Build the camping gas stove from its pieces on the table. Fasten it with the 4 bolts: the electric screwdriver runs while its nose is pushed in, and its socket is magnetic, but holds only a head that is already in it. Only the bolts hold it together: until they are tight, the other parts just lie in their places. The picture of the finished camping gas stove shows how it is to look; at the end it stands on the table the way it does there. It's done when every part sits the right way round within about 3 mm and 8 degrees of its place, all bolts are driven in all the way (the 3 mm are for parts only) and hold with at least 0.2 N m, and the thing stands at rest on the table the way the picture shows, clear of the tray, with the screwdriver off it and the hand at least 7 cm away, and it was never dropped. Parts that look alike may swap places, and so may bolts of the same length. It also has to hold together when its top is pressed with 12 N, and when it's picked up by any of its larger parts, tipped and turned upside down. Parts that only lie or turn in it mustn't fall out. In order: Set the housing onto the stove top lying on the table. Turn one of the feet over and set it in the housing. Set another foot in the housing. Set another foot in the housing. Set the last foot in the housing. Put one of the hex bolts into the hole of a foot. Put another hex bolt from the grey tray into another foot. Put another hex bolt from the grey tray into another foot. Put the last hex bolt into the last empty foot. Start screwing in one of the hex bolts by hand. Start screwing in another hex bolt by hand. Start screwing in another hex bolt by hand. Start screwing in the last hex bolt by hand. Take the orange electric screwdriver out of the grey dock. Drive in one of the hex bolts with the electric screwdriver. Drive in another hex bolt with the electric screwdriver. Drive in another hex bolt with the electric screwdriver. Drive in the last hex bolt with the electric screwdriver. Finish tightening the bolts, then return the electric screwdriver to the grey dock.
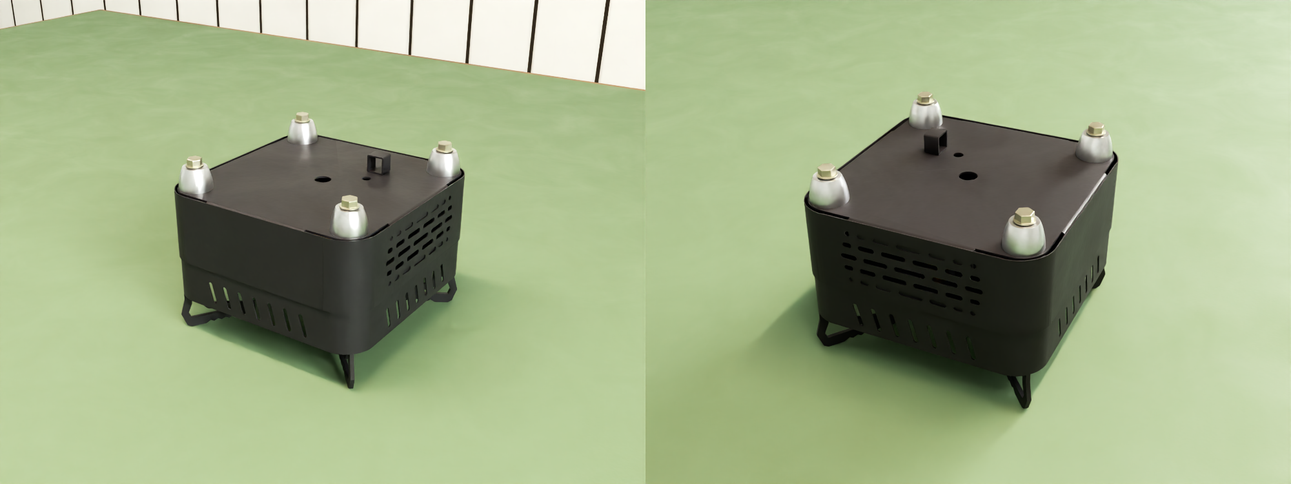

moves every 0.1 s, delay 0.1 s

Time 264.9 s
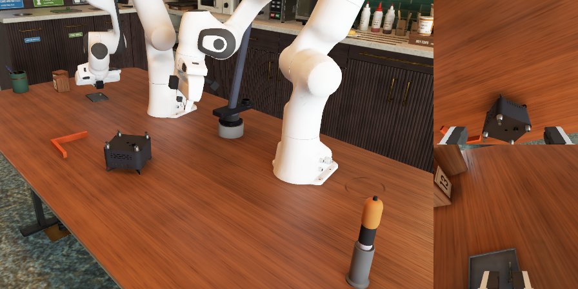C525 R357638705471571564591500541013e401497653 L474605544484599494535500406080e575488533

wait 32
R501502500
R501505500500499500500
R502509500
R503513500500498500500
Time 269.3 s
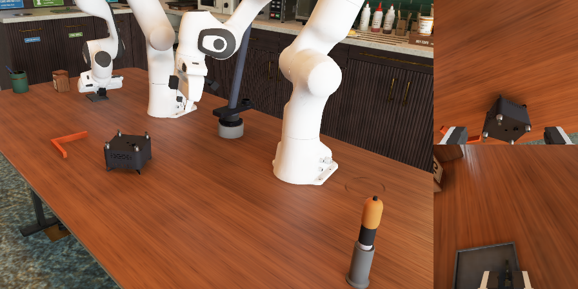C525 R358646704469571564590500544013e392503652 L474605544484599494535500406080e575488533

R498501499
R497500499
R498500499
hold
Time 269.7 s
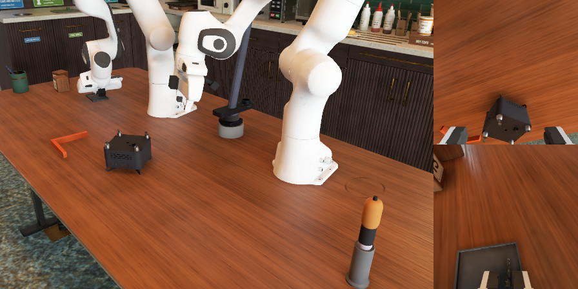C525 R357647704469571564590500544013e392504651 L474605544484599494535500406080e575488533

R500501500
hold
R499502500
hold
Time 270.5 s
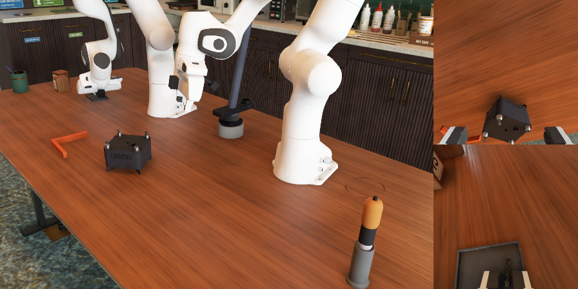C525 R357648704469571564590500544013e391504651 L474605544484599494535500406080e575488533

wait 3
R500500500500500500496
hold
R500500500500500500496
R500500500500500500497
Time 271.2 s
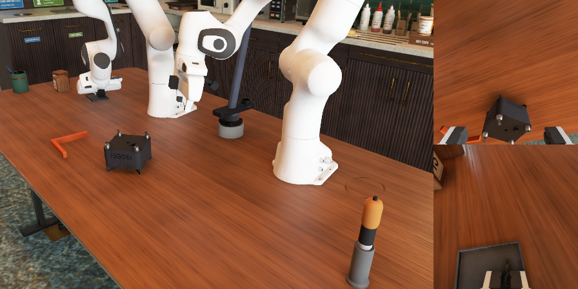C525 R357648704469571564590500544009e391504651 L474605544484599494535500406080e575488533

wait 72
R500500500500500500505
hold
hold
hold
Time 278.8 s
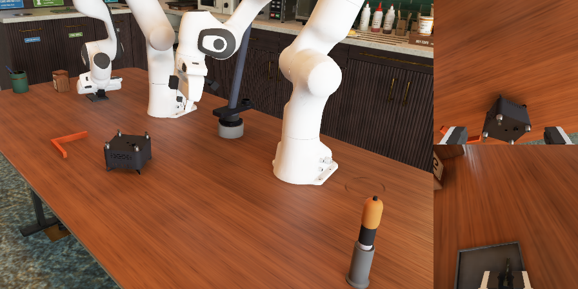C525 R357648704469571564590500544013e391504651 L474605544484599494535500406080e575488533

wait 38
R500500501
R500500502
hold
hold
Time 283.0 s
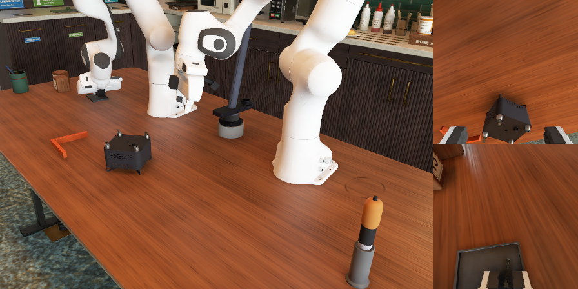C525 R357648704469571564590500544013e391505651 L474605544484599494535500406080e575488533

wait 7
R500500500500500500496
hold
R500500500500500500496
R500500500500500500497
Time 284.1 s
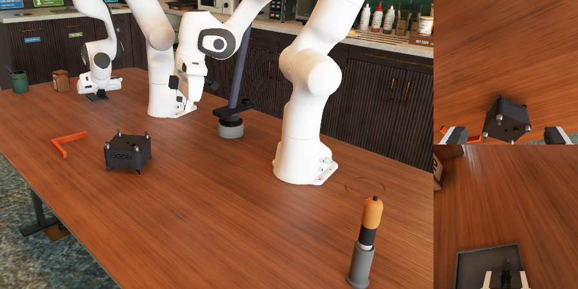C525 R357648704469571564590500544009e390505651 L474605544484599494535500406080e575488533

hold
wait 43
R500499500
R500494498 L497505499
R499487495 L493509497
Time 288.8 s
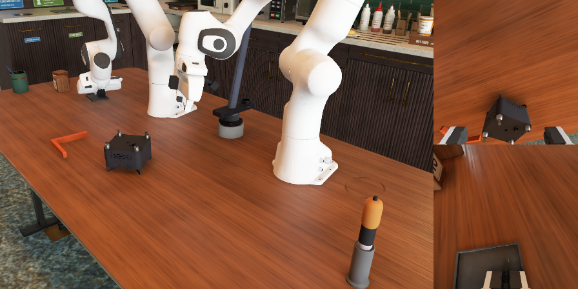C525 R357648704469571564590500544008e391504651 L474605544484599494535500406080e575488533

R495478486500499499500 L492510496500503500500
R491473476501498498500 L494508497500508500500
R487474465502496495500 L495507498500512500500
R486479457503494493500 L494507499500515500500
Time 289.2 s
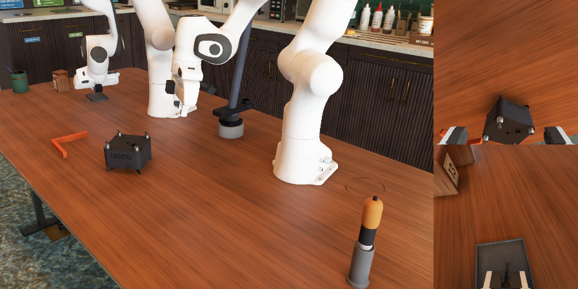C525 R354638697470571564589497546008e404496650 L471609543484599495527500404080e566487531

R486481453503492490500 L494507498500517501500
R486482452504490488500 L494507497500517501500
R485485452504489488500 L494507497500515500500
R485488452504489487500 L494506499500512500500
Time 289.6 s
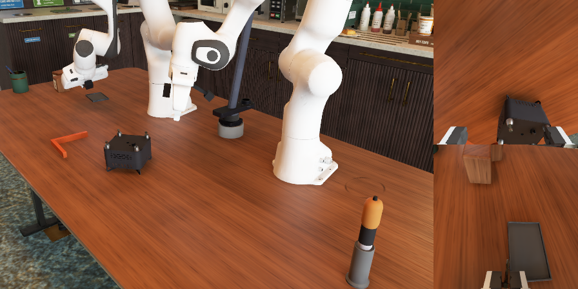C525 R349631679472572564582483555008e412492648 L468612542483599499505500400080e561486529

R485489454503488487500 L495506499500508501500
R486490454503488487500 L495506498
R488491454503489487500 L496504498
R488491452503489487500 L498501500500500500500
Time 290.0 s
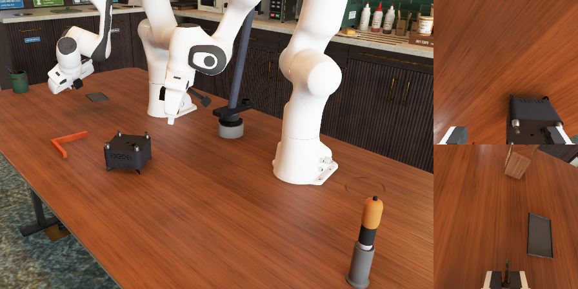C525 R343626659476574563566464566008e415491644 L466615541483598501492500400080e556487527

R488491451503488487500
R489492448503488487500
R491492447503488488500
R494492448503488487500
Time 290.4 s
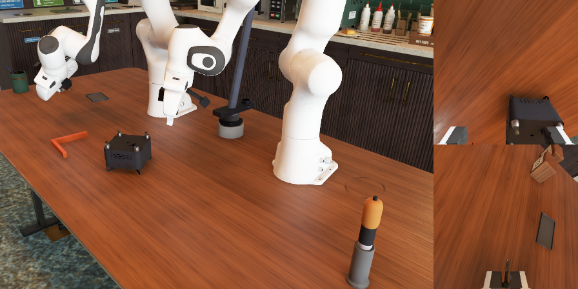C525 R338622637480575563545449574008e415492637 L465615541483598501492500400080e555487527

R496492450502489487500
R498492450502489487500
R502493451502488487500
R507494450502488487500
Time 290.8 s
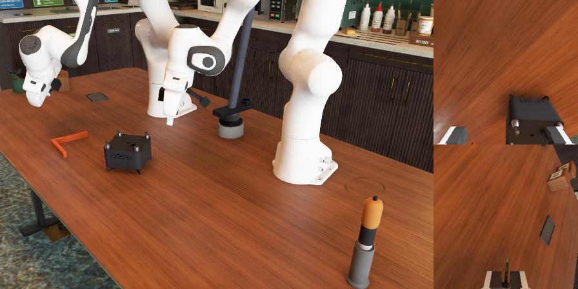C525 R336618613485576563517439577008e414495627 L465615541483598501492500400080e555487527

R512495452502489487500
R516495453502488487500
R519495454501488487500
R523495454501489487500
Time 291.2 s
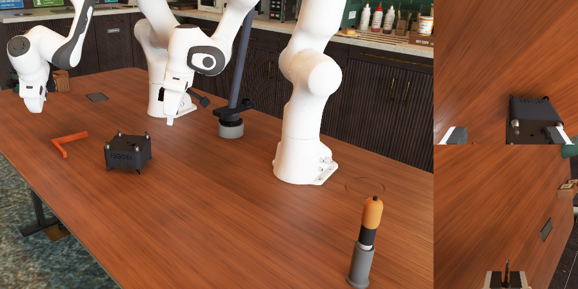C525 R341616594488577563493436577008e413497622 L465615541483598501492500400080e555487527

R526495455501489487500
R528495456501488487500
R531497460501488487500
R535499462501488486500
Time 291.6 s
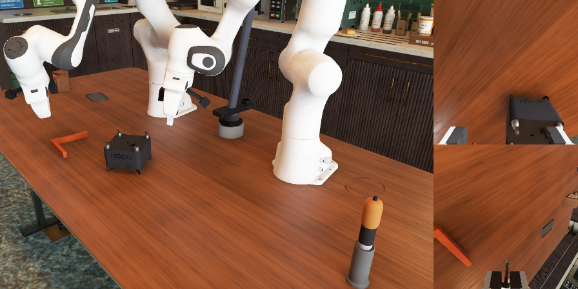C525 R352614575492578563467439572008e414499617 L465615541483598501492500400080e555487527

R537500464501488486500
R539500464500488487500
R539499466500489487500
R539499468500489487500e506506486
